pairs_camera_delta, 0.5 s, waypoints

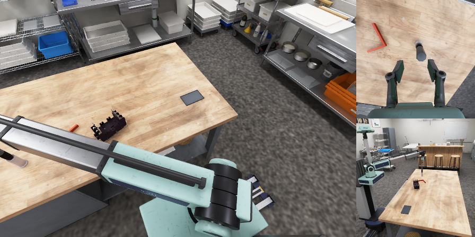R -843 78 701, 7 63 77, -74 55 -39, 56. Base. Camera 899, 0 -58 -82

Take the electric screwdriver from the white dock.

position x=-11 y=+10 z=-4 rotation rx=+3.8 ry=-6.1 rz=-1.8 | base forward=+0 left=+0 turn_left=+0.0
